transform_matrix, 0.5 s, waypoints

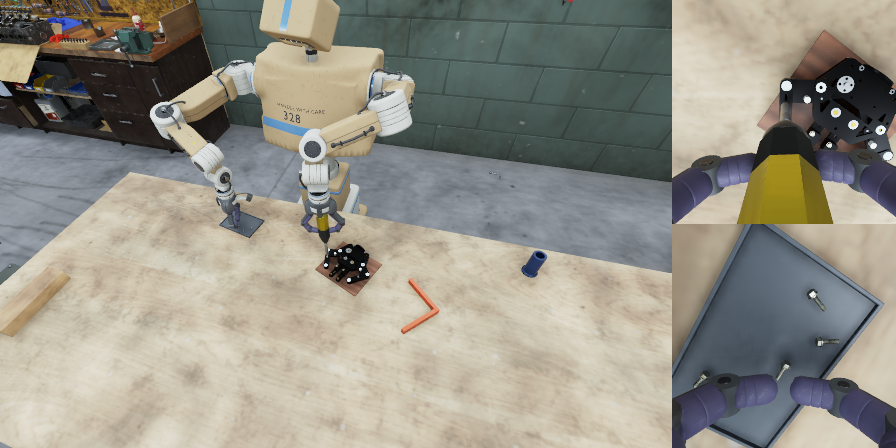R 360 -236 20, 1 0 -100, 94 33 1, 7, tips 0 -12 130, 0 11 130. L 429 145 153, 0 1 -100, -26 97 1, 28, tips 0 23 130, 0 -21 130. Base. Camera 1049 408 916, -64 -23 -73, -29 96 -5
right matrix: -0.330 0.944 0.007 0.360 0.944 0.330 0.003 -0.236 0.001 0.008 -1.000 0.020; gripper: 0.007; thumb: 0.000 -0.012 0.130; index: 0.000 0.011 0.130
left matrix: -0.966 -0.257 -0.001 0.429 -0.257 0.966 0.010 0.145 -0.002 0.010 -1.000 0.153; gripper: 0.028; thumb: 0.000 0.023 0.130; index: 0.000 -0.021 0.130
base: 0.000 0.000 0.000

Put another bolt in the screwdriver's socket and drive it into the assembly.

right matrix: -0.330 0.944 0.007 0.360 0.944 0.330 0.003 -0.236 0.000 0.007 -1.000 0.021
left matrix: -0.966 -0.257 -0.001 0.428 -0.257 0.966 0.010 0.145 -0.002 0.010 -1.000 0.150; gripper: 0.013; thumb: 0.000 0.007 0.121; index: 0.000 0.002 0.117
